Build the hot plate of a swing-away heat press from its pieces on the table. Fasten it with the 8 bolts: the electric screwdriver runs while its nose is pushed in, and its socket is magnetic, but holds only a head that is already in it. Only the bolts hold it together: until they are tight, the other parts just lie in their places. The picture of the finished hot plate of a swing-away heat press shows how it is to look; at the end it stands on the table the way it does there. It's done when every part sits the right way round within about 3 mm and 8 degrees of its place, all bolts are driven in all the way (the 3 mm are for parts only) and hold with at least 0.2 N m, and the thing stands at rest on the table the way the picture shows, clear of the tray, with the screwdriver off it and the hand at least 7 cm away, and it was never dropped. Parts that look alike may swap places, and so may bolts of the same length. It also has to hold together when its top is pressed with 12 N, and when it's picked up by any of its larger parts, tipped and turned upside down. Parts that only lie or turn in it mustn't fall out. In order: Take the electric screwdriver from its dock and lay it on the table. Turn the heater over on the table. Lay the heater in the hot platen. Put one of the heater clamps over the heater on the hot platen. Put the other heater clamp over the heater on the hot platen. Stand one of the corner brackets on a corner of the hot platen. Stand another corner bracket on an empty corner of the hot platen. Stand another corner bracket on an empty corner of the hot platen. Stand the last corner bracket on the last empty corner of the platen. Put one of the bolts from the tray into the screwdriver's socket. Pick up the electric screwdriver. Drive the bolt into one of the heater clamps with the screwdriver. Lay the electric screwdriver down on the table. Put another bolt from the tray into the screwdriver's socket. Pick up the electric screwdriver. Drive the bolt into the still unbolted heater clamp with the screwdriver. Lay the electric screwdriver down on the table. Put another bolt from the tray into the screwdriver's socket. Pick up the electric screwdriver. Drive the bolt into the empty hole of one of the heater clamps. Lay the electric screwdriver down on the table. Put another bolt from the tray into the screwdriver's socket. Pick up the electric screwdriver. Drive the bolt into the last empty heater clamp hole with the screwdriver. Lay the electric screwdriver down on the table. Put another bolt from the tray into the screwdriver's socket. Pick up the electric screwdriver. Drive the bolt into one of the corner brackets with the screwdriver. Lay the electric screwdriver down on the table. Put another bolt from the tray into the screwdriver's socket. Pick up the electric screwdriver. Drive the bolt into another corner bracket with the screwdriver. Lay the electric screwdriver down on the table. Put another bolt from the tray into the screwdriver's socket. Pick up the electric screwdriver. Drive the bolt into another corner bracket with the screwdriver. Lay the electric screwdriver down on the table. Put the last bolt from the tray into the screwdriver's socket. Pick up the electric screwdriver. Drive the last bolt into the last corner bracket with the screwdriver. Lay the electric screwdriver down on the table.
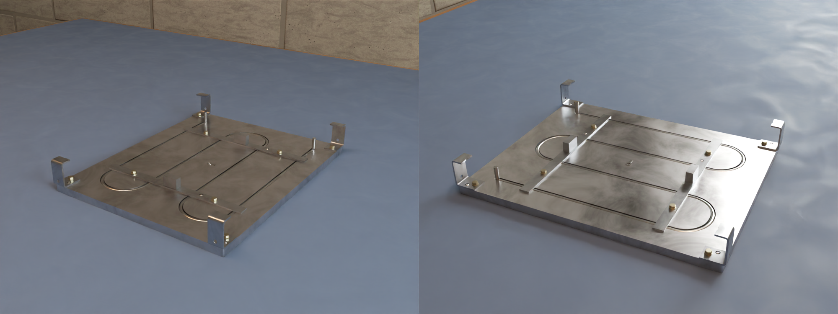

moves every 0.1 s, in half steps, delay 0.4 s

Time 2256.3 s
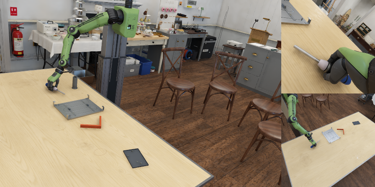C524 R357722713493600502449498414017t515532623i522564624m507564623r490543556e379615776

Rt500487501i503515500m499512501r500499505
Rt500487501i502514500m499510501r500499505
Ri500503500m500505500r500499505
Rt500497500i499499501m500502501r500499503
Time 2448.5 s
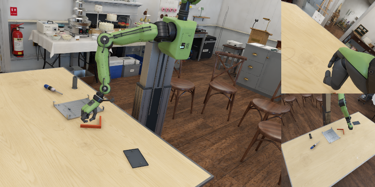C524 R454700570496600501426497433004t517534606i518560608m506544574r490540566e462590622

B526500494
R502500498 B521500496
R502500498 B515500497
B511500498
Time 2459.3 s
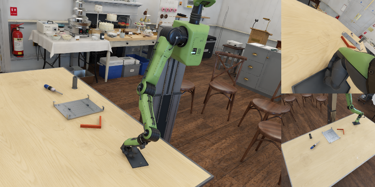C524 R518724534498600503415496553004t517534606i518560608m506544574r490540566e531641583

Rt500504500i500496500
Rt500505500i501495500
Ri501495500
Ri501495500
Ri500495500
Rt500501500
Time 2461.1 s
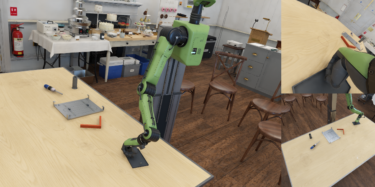C524 R518724534497600503415496553000t517539606i519552608m506544569r490540561e531641583

R502500502
R507500505500502500500
R511500508
R513500508500502500500
R513500508500502500500i501497499
R513498506500502500500
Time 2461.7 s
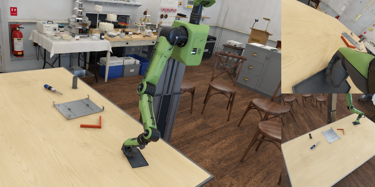C524 R518724534498600503415496553000t517539606i519552608m506544566r490541559e531641583

R511498506500502500500
R511500506500504500500t500503499i500497498
R510500504
R506500501
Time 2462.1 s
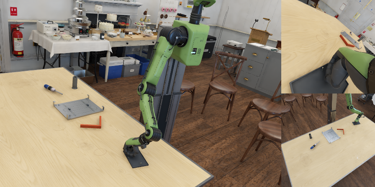C524 R521724536498600503416496554000t517539606i519551608m506544566r490541559e532642584

hold
hold
hold
hold
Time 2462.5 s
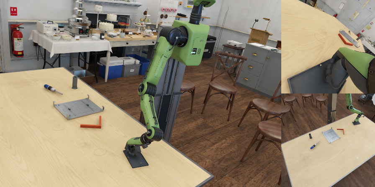C524 R523724537498600503417496556000t517540606i519551608m506544566r490541559e533642585

hold
Rt501500499i500501499m500500502r500500502
Rt500496500i499507500m500498504r500499505
Rt500494500i499509500m500500507r500499506
Rr500499505
hold
Rm500500502
hold
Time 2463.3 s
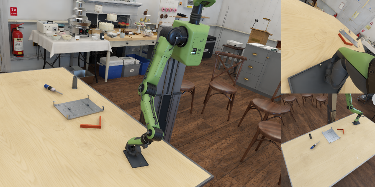C524 R523724537498600503417496556000t517538606i519555607m506543569r490541563e533642585

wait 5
R500498500
R500490502
R501482504500500502500
R504474511500498502500
R509468518500498502500
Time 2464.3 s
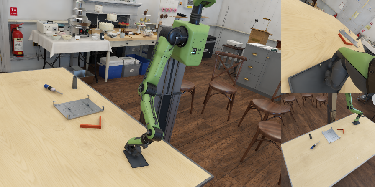C524 R523724537498600503417496556003t517534606i518560608m506543574r490540566e533642585

R510466524
R512470526500500502500
R510478522
R509488516
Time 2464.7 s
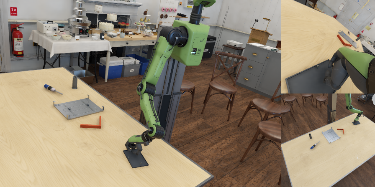C524 R524720538497600503417496555003t517534606i518560608m506543574r490540566e531643587

R505494509
hold
hold
hold
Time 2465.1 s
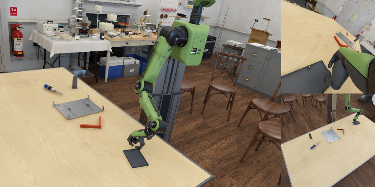C524 R526714543495600502417495555003t517534606i518560608m506543574r490540566e528643593

hold
hold
hold
R500500500500500500500
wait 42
R502490500
R506472501498498502500
R490468498494492501500
R463480494490482500500
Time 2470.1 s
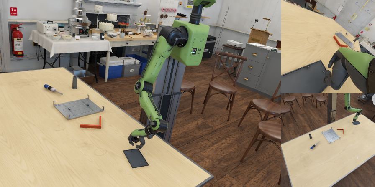C524 R526714544495600503417494555003t517534606i518560608m506543574r490540566e528644594

R437496489491476503500
R420504490495472505500
R426510495501474504500
R442518504504480503500
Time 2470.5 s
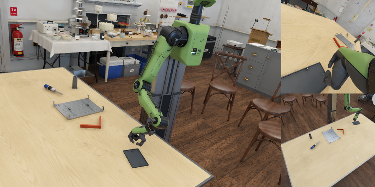C524 R525709543494600499415495552003t517534606i518560608m506543574r490540566e525643596

R466518506504488503500
R485508506
hold
hold
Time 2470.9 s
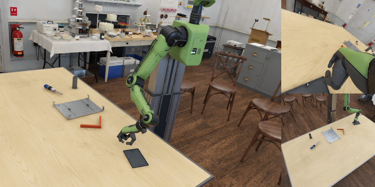C524 R510711542492600497407494535003t517534606i518560608m506543574r490540566e515639600

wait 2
R500500500500500500500 B499500503
R507498493500498498500 B496500514
R519494483501496496500 B491500532
R533492475501492492500 B488499545
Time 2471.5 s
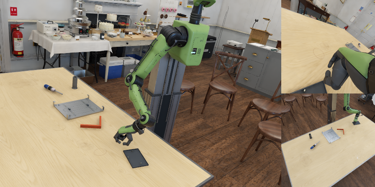C524 R507713543492600497405493532003t517534606i518560608m506543574r490540566e512638601

R534492477501490492500 B487499546
B490500535
R493502505500502502500
R471508517499508506500
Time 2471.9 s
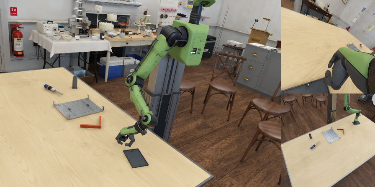C524 R512712540493600497404494527003t517534606i518560608m506543574r490540566e514638599

R464508520497510508500
R473506516497506506500
R486502510
R495500505500502502500
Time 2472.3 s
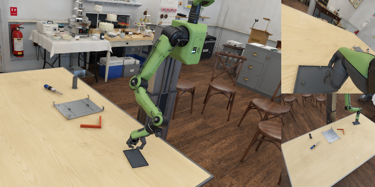C524 R525711535497600497401497513003t517534606i518560608m506543574r490540566e519639594

hold
hold
hold
hold
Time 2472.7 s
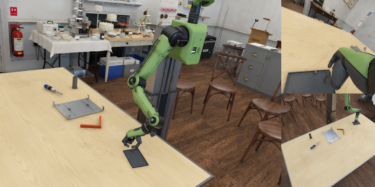C524 R519713538493600496402494518003t517534606i518560608m506543574r490540566e516638596

hold
hold
hold
hold
hold
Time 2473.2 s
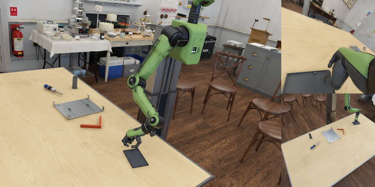C524 R519713538492600496402493519003t517534606i518560608m506543574r490540566e517638596

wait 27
R500506498
R501514492502500498500
R502524488504502499500
R501530484505502497500
R501530484505502497500
R502526488
R501520492503500496500
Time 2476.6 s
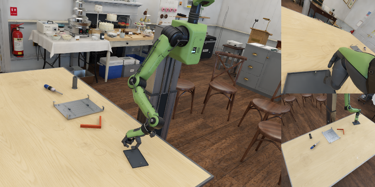C524 R519714538493600497402494519003t517534606i518560608m506543574r490540566e518638595

R501514494502500498500
R501508496
hold
hold
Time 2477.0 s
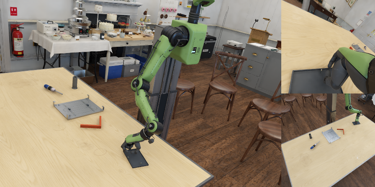C524 R519720535495600500402495520003t517534606i518560608m506543574r490540566e523640591

hold
R500500500500500500500
hold
hold
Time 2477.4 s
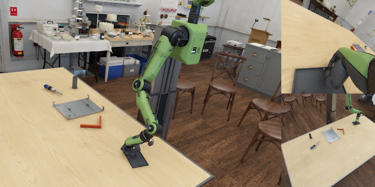C524 R519722534496600501402496520003t517534606i518560608m506543574r490540566e525640590

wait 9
R498500498
R497502495
R493506491
R494508489500502500500
R496510489500504500500
R499510496500504500500
R500508500
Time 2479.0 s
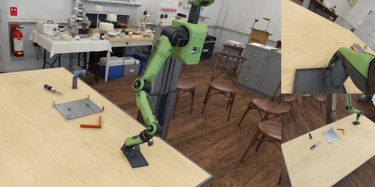C524 R519722533496600501402496520003t517534606i518560608m506543574r490540566e525640589

hold
hold
hold
hold
